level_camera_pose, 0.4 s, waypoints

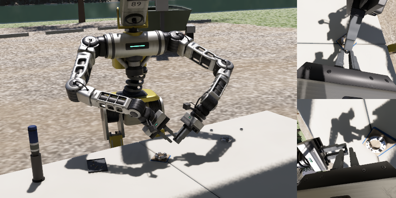R 80 587 1453, 67 71 21, -68 70 -21, 18. L 105 601 1462, -67 71 -21, -29 0 96, 15. Base. Camera 1435, -1 27 96, 100 3 0
R520647613567571521432570479018 L526650615433571479471500596015 B500500500

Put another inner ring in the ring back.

R521648614 L526650615433571479471500596008
